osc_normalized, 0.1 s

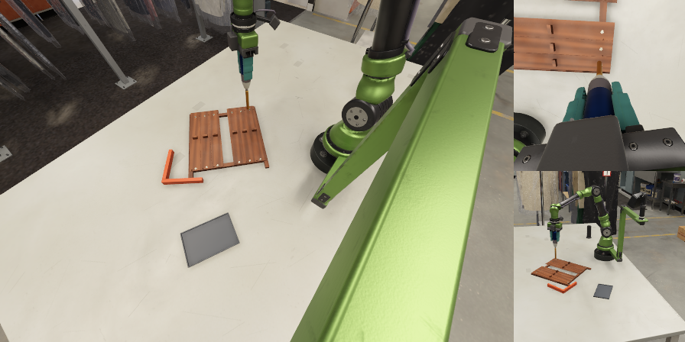R 388 13 178, 1 3 -100, 86 -50 -1, 34. Camera 19 448 528, 28 -38 -88, -80 -59 0

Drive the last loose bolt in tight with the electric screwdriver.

[-0.006, -0.013, -0.011, 0.000, 0.000, 0.000, 0.98]
